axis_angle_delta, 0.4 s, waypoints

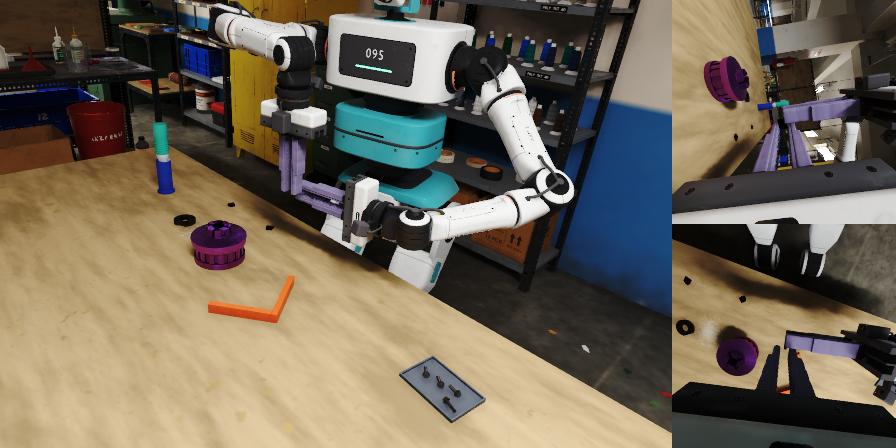R 461 19 943, 0 0 -100, 1 100 0, 15. L 435 30 928, 0 -100 0, 0 0 100, 16. Base. Camera 1177 613 1337, -74 -50 -46, -58 81 6

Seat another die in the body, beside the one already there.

right position: 0.0 0.0 0.0; gripper: 0.8
left position: 0.0 0.0 0.0; gripper: 0.8
base: 0.0 0.0 0.0
